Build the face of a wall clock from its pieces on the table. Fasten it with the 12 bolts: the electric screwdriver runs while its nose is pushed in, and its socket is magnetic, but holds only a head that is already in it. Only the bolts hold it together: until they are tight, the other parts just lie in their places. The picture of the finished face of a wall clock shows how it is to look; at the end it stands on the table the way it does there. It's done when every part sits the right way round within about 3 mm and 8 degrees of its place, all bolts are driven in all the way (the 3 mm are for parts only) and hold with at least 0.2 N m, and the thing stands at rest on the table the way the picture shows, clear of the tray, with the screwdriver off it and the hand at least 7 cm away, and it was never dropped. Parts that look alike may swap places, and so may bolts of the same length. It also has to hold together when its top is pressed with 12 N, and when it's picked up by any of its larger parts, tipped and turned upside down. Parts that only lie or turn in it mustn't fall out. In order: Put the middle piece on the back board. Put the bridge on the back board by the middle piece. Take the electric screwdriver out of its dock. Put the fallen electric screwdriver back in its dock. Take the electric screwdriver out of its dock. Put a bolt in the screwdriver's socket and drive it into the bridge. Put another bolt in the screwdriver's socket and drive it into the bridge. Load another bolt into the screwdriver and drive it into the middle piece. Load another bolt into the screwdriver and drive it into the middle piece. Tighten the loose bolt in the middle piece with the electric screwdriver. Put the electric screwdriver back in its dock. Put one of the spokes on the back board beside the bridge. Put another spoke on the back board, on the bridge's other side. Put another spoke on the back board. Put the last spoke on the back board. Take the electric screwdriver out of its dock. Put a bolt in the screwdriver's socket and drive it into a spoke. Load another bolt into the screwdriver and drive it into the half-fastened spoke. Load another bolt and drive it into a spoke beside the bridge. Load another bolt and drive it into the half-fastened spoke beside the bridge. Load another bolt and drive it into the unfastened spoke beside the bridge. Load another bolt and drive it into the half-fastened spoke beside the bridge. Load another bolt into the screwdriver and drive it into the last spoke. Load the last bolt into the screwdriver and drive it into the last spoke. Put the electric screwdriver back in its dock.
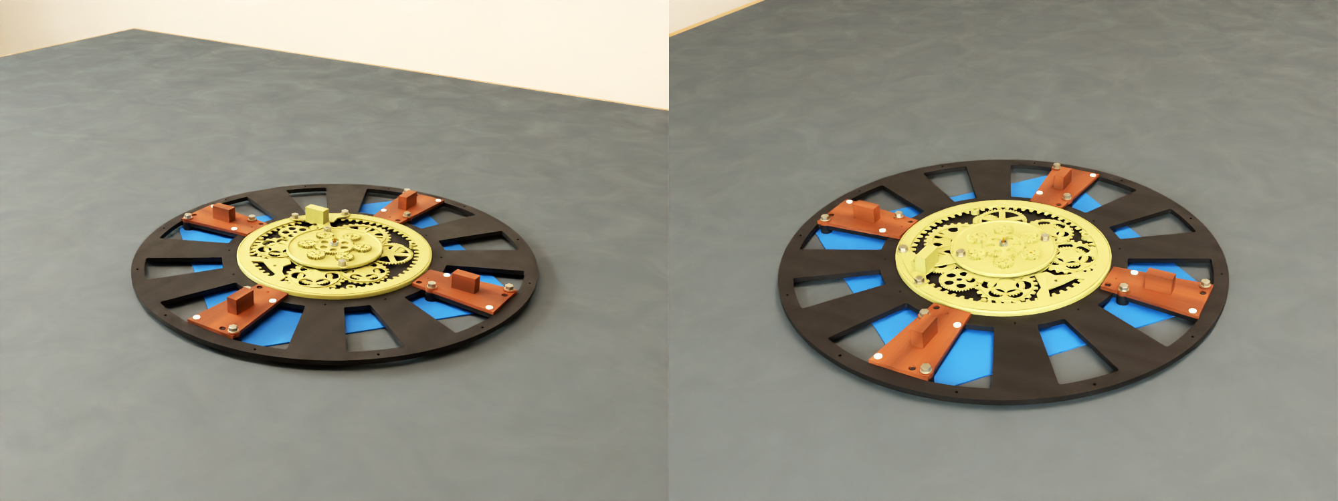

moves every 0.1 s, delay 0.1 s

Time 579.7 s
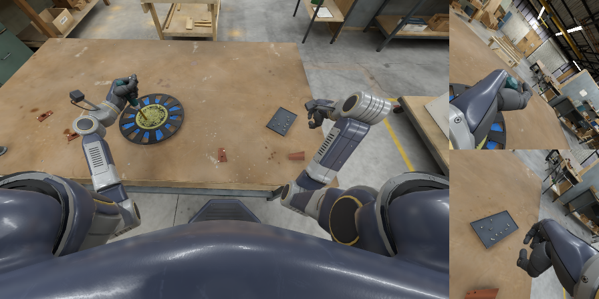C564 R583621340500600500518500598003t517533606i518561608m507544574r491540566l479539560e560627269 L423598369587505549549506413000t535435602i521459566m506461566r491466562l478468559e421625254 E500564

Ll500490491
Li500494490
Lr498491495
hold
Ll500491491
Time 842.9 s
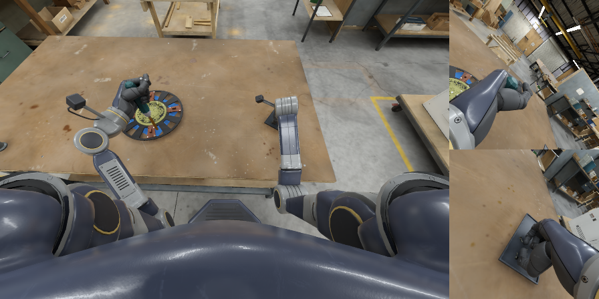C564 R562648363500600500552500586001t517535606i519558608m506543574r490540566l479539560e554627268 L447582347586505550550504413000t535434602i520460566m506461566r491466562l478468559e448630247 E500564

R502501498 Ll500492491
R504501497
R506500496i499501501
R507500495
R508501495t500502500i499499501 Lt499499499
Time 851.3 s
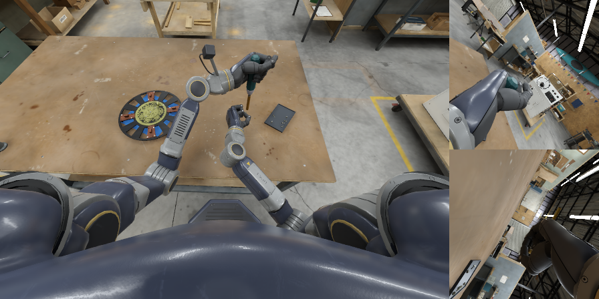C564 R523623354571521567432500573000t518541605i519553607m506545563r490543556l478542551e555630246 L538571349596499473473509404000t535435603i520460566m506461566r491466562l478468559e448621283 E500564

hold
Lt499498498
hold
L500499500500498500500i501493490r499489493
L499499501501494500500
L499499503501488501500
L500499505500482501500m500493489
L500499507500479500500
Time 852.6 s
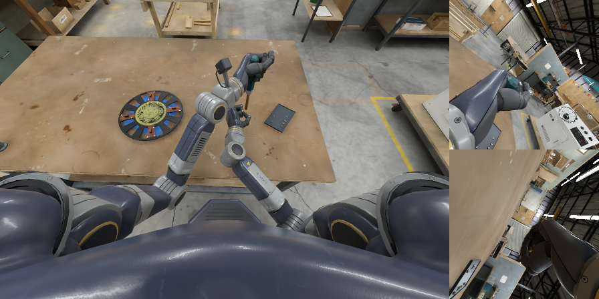C564 R523623354571521567432500573000t518541605i519553607m506545563r490543556l478542551e555630246 L538571356599499516516510402000t535434602i520460566m506461566r491466562l478468559e455625274 E500564

hold
hold
Lm499494489
Lt499499499
hold
hold
Lr499489492
hold
hold
hold
hold
Lm500494489
hold
Ll501492490
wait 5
R500499500500499500500
R501498502500497500500
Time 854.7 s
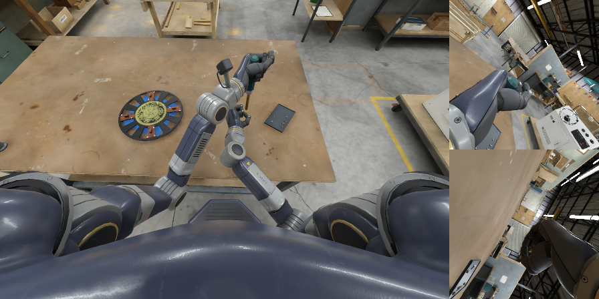C564 R523623354571521567432500573000t518541606i519553607m506545563r490543556l478542551e555630246 L538571356599499517517509402000t534435602i520460566m505461566r491466562l478468559e455625273 E500564

R502497504500495500500 Ll500492491
R502496504500494500500 Lr499489493
R501496503500495500500
R500497501
hold
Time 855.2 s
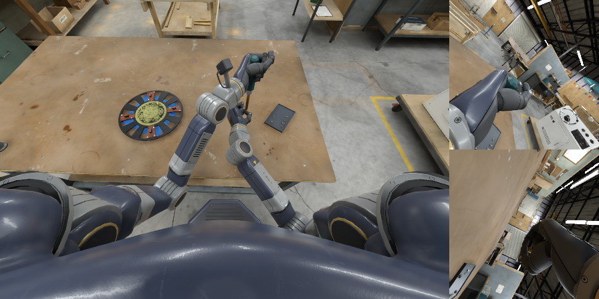C564 R524621356565521573426500567000t518541606i519553607m506545563r490543556l478542551e555630244 L538571356599499517517509402000t534435602i520460566m505461566r491466562l478468559e455625273 E500564

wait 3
Rt502512493
hold
Lt499499500
hold
Lr498490492
hold
R499498498
hold
R499498498501499500500
R500498497501498500500 Lt499498499
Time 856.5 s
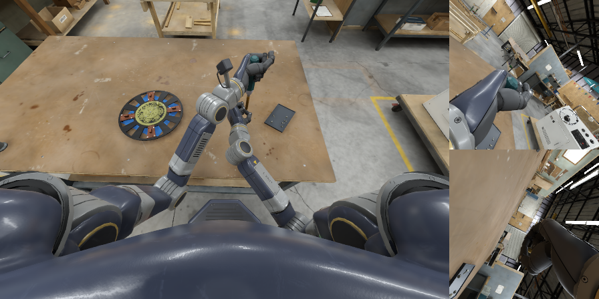C564 R523621356565521573425500566000t518541606i519553607m506545563r490543556l478542551e555630244 L538571356599499517517509402000t534435602i520460566m505461566r490466562l478468559e455625273 E500564

R500497497500497500500 Lr499489492
R500497498500495500500
R500498499500493500500 Lt499499498
R500499499500490500500
R500499499500493500500
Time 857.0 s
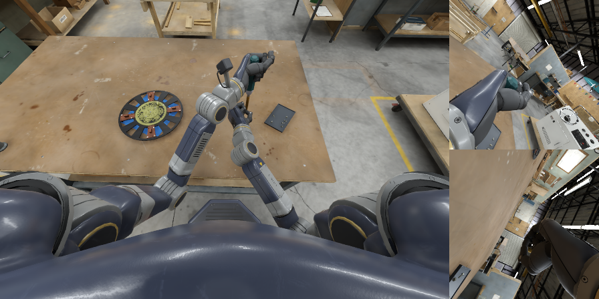C564 R523620356558521579419500559000t518541606i519553607m506545563r490543556l478542551e556630240 L538571356599499517517509402000t534435602i520460566m505461566r491466562l478468559e456625273 E500564

R500499499500504500500
R499499500500513500500
R498499500500517500500
R499499499500514500500
R500499499500501500500 Lt500499500
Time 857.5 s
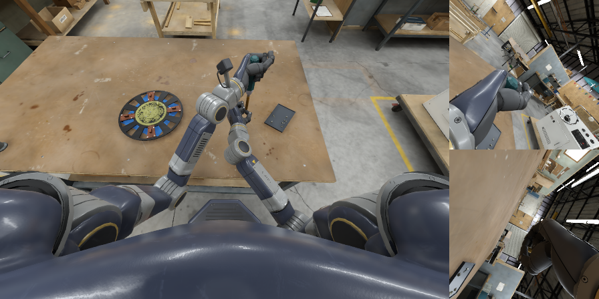C564 R523620356569521569429500570000t518541606i519553607m506545563r490543556l478542551e555630245 L538571356599499517517509402000t534435601i520460566m505461566r491466562l478468559e456625273 E500564

R500498498500493500500
R501498497501494500500
R500499499501498500500i503486489
hold
hold
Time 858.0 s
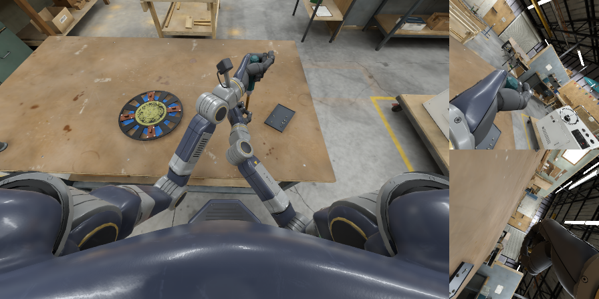C564 R523620356565521573426500567000t518541606i519553607m506545563r490543556l478542551e555630244 L538571356599499517517509402000t535435602i520460566m505461566r491466562l478468559e455625274 E500564

hold
Lt500498500
R500499498
R500500498500499500500
R500501499500498500500 Lt499498499m500494489
R500501499
Lt499498498
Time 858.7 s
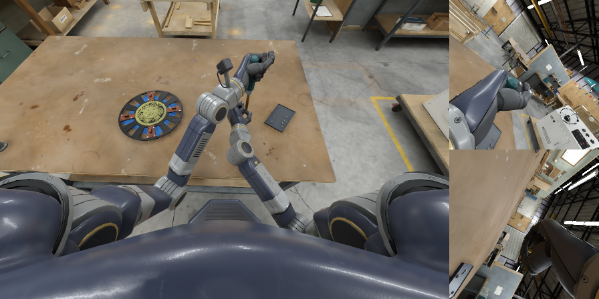C564 R523620356564521574425500566000t518541606i519553607m506545563r490543556l478542551e555630243 L538571356599499517517509402000t535435603i520460566m505461566r491466562l478468559e456625273 E500564

Lr499489493
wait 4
Li501494490
hold
hold
Lt499499498
hold
Lr498490492
Rt501509495i502489492 Ll500492491
Rt501503499i501496498
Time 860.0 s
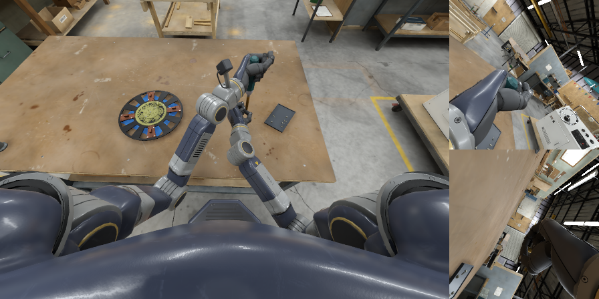C564 R523621356564521574424500565000t518541606i519553607m506545563r490543556l478542551e555630243 L538571356599499517517509402000t535434601i521460566m506461566r490466562l478468559e455625273 E500564

Rt500499500i500501500 Lt499499500
Rt500498500i499502500
Rt500496500i499504500
Rt500494500i499506500m500500501r500500501l500500501 Lr499489492
Rt500493500i499507500m500499506r500498504l500499504
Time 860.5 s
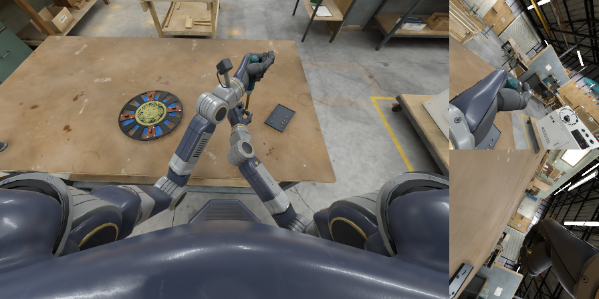C564 R523621356564521574424500565000t518538606i519556607m506545563r490543556l478542551e555630243 L538571356599498517517509402000t534435601i521460566m506461566r490466562l478468559e456625273 E500564

Rm500498507r500499503l501497504
Rm500499507r500498506l500499504
Rm500500506l500500503 Lt499498500
Rm500500502r500500504l500500503
Rm500500502r500500502l501500502
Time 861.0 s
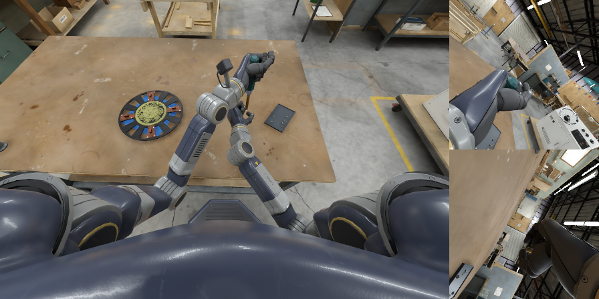C564 R523621356564521574424500565006t518532606i518563607m506543573r490540563l478540557e555630243 L538571356599499517517509402000t534435602i521460566m506461566r491466562l478468559e455625273 E500564

R499500498m500501502r500500502l501500502
R497500496r500500502
R496501492
R500502483 L498497500
R505503476500501501500t499503500i500496500l500499501 L495494501
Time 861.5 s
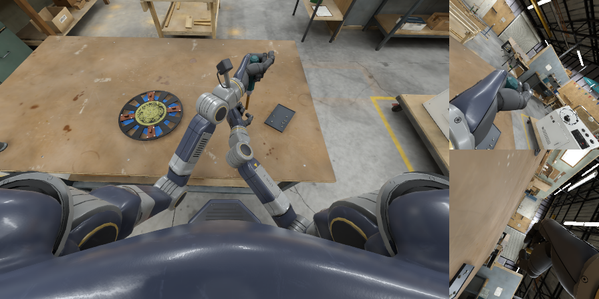C564 R522621353564521574424500565006t518532606i518563607m506544574r490541566l479540559e556630242 L538571356599499517517509402000t534435603i521460566m506461566r491466562l478468559e455625273 E500564

R509502479500505505500t500502500i500498500l500499500 L486493502500499501500t499498498
R512501487501511511500t500507497i501494497m500500497r500500498l500500498 L475495502500497501500
R513501497501515515500t501512494i502490494r500500497l501500497 L462501501500496501500
R513501503501518517500t501513494i502489494m500500497r500500497l501501497 L452506499500496500500
R514500505501519519500i501493497m500500497r500500497l501501497 L449508498500496500500
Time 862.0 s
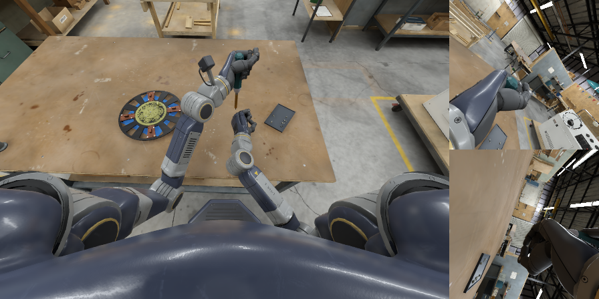C564 R529623347571533563438487577000t518541602i519554603m506544571r490541564l479539557e557630237 L524570357598499522522509403000t534434602i521460566m506461566r491466562l478468559e452626272 E500564

R514499506501519519500t501505498i501496499m500500497r500500497 L449507497500495501500r499489493
R515500507501519519500t500493503i499505504m500499503r500500502l500500503 L450506497500495501500
R515500507501519519500r500501504l500500503 L450507498499495501500
R515501506501519519500t499494503l500500503 L450508498499496501500
R515501506501519519500m500501502r500500502l500500502 L450507497500496501500
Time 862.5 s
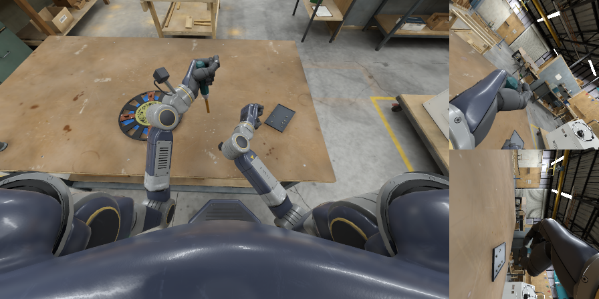C564 R537625349572558537478469592000t518537605i519558607m507543573r490541565l479540558e554630250 L496575357595500531531508405000t534434602i521460566m506461566r491466562l478468559e446630259 E500564

R515502507501519518500 L450507497500495501500
R516502507501518518500r500499501l500499501 L450507498500495501500
R516503506501518519500 L450508498500495501500
R515503506501519519500 L450508498500495501500i500494490
R515504506501519519500 L450508498500496501500
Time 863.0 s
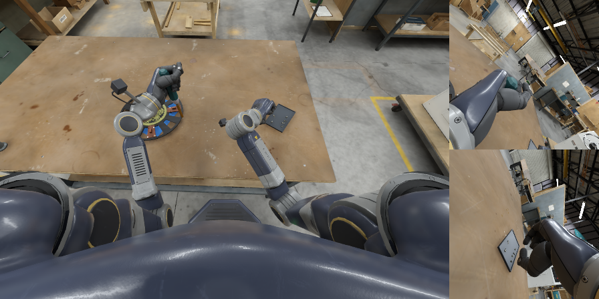C564 R545627352556581515523467592001t517535607i518559608m507544574r490540566l479539560e551629262 L468580357592500540540508409000t534434602i520460566m506461566r491466562l478468559e446630252 E500564

R515504506501519519500 L449509498500496501500
R515505506501518519500 L450509498499495500500t500499499
R515506506501518518500 L450508498499495500500
R516508505501519518500 L452509497500495501500r498490492
R516511504502518518500 L456511497500496501500
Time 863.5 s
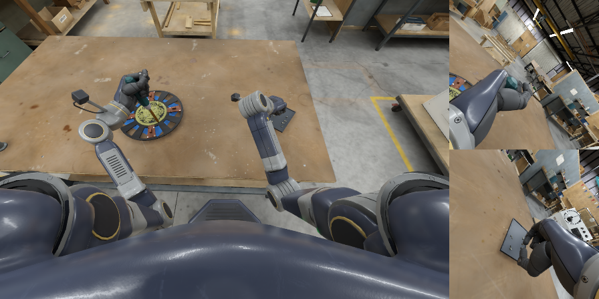C564 R552632356523597501566483573001t517535607i518559608m507544574r490540566l479539560e549626273 L438586356587501549549508413000t535435602i520460566m506461566r491466562l478468559e445630254 E500564

R516518502502516516500 L468515498500498501500
R515523500501513514500 L480517498500499501500
R512520499500509510500 L490515499
R508513499500506506500 L495510499i501494490
R504506499 L498504499
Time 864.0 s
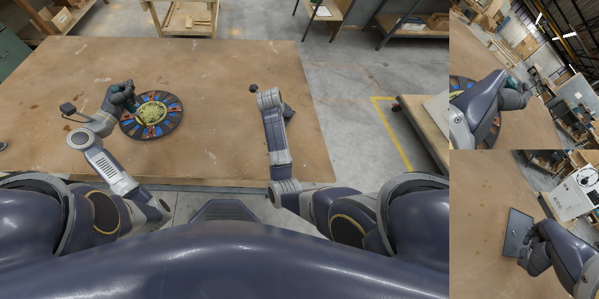C564 R558641357501600500582499557001t517535607i518559608m507544574r490540566l479539560e549626273 L427593356586501551550508414000t535435602i520460566m506461566r490466562l478468559e444630256 E500564

Lr499489493
R500499499501500500500
hold
hold
hold
hold
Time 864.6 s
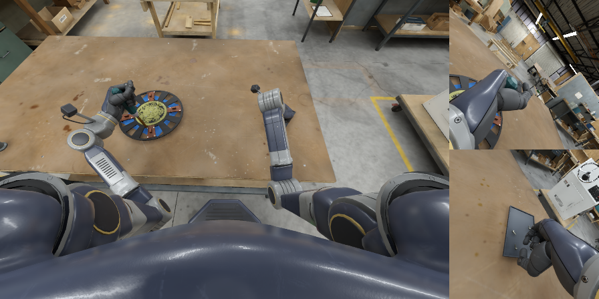C564 R558642357500600500583500556001t517535607i518559608m507544574r490540566l479539560e549626272 L426594356586501551550508414000t535435602i520460566m506461566r491466562l478468559e444630256 E500564

hold
Lm499495489
hold
Lm499494488
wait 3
Lm500493489
hold
Lm500494489
hold
hold
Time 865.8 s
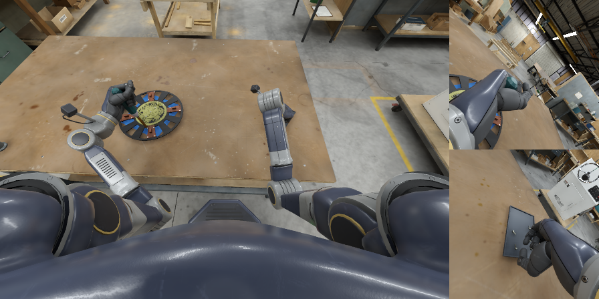C564 R558642357500600500583500556001t517535607i518559608m507544574r490540566l479539560e549626272 L426594356586501551550508414000t534435602i520460566m506461566r491466562l478468559e444630256 E500564

Lm500493489
hold
Lm500494489
hold
Lt499499500
Lm500493489
hold
Lm500494489
Lt499499499
hold
Lm500493489
hold
Lm500494490
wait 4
Lm499494490l501491491
Lt499498499
Lr499490492
Ll500492491
hold
hold
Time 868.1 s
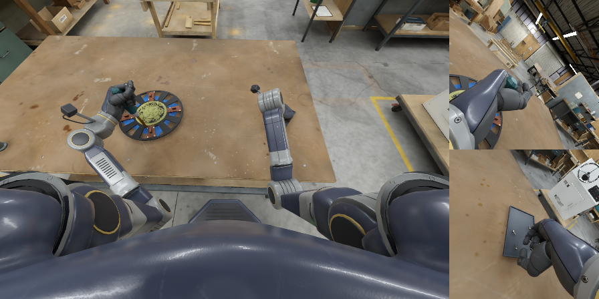C564 R558642357500600500583500556001t517535607i518559608m507544574r490540566l479539560e549626272 L426594356586501551550508414000t534435602i520460566m505461566r491466562l478468559e444630256 E500564

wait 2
Lt500498498
Lm500494490
hold
L501499500
L502499501t499499499
L503499501r499489493
hold
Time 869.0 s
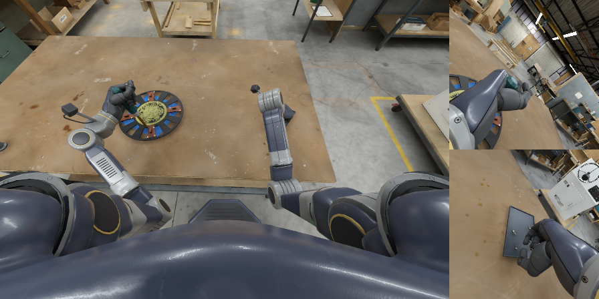C564 R558642357500600500583500556001t517535607i518559608m507544574r490540566l479539560e549626272 L427594356586501551550508414000t535434601i520460566m505461566r491466562l478468559e444630256 E500564

L501501499
L500502499t499499500l500492491
L500503499
L501502499
L501502499
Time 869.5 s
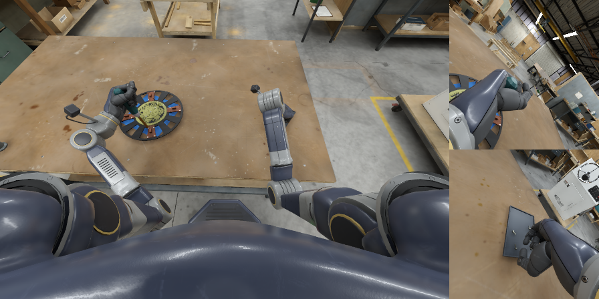C564 R558642357500600500583500556001t517535607i518559608m507544574r490540566l479539560e549626272 L427596357586501551551508414000t534435602i520460566m505461566r491466562l478468559e444630255 E500564

L500502499
L500501499
L500501499
hold
L500501499t500498499
hold
hold
hold
Lm500494489r498490493
hold
hold
hold
hold
Lt499499499
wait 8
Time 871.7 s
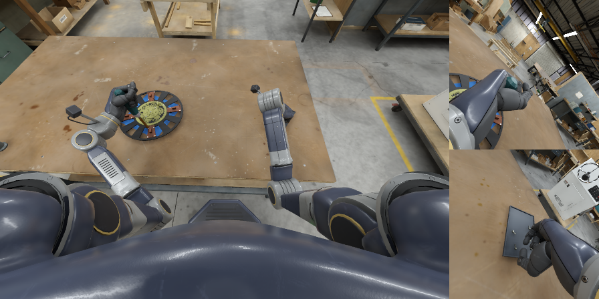C564 R558642357500600500583500556001t517535607i518559608m507544574r490540566l479539560e549626272 L427596357586501551550508414000t535435602i520460566m506461566r490466562l478468559e444630255 E500564

Ll499492491
L500500499
L500499498
hold
Lr499490492l500492491
L500500498
L501502498
L501505499
L500507500499500500500
